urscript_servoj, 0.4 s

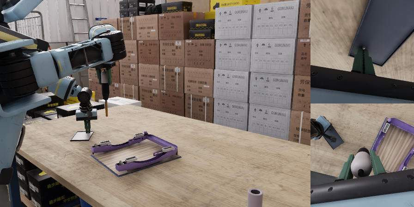R joints 123 0 -89 70 92 -87 43, 546 74 317, 18 10 -98, 46 -89 0, 35. L joints 100 39 -106 74 77 -66 99, 577 319 16, 8 13 -99, -84 55 0, 2. Torso joints 445. Base. Camera -234 -1089 514, 67 71 -22, 72 -69 -2
servoj([2.1531, 0.0072, -1.5460, 1.2286, 1.6048, -1.5118, 0.7553]) # right
rq_move(173) # right
servoj([1.7454, 0.6744, -1.8546, 1.2939, 1.3487, -1.1476, 1.7201]) # left
rq_move(251) # left
set_torso([0.445])
set_base([0.000, 0.000, 0.0000])

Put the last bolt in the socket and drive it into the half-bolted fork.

servoj([2.1545, 0.0069, -1.5448, 1.2281, 1.6059, -1.5134, 0.7551]) # right
rq_move(255) # right
servoj([1.7882, 0.7323, -1.8569, 1.4169, 1.2801, -1.1279, 1.5540]) # left
rq_move(254) # left
set_base([0.000, 0.000, 0.0001])
